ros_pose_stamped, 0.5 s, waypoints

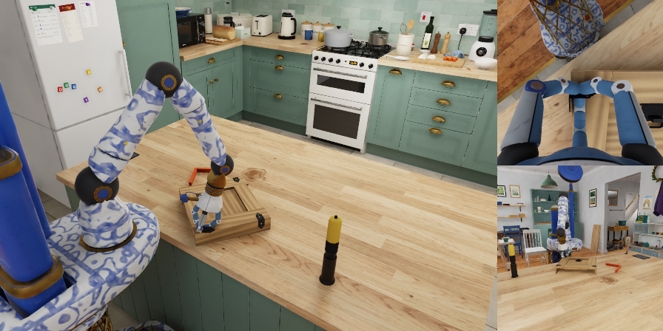R 323 -114 60, -28 20 -94, 88 44 -17, 0, tips 0 -8 132, 6 3 133, -8 4 132. Base. Camera -386 -829 868, 71 51 -49, 58 -81 0
pose: {position: {x: 0.3234, y: -0.1144, z: 0.0600}, orientation: {x: -0.528, y: -0.832, z: -0.009, w: 0.172}}
gripper: {position: 0.0000}
thumb: {thumb_x: 0.0000, thumb_y: -0.0078, thumb_z: 0.1320}
index: {index_x: 0.0056, index_y: 0.0026, index_z: 0.1326}
middle: {middle_x: -0.0082, middle_y: 0.0039, middle_z: 0.1323}
base: {forward: 0.0000, left: 0.0000, turn_left: 0.000}

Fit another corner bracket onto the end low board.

pose: {position: {x: 0.3241, y: -0.1147, z: 0.0599}, orientation: {x: -0.532, y: -0.838, z: -0.003, w: 0.119}}
gripper: {position: 0.0116}
thumb: {thumb_x: 0.0000, thumb_y: -0.0150, thumb_z: 0.1329}
index: {index_x: 0.0133, index_y: 0.0078, index_z: 0.1327}
middle: {middle_x: -0.0135, middle_y: 0.0077, middle_z: 0.1330}
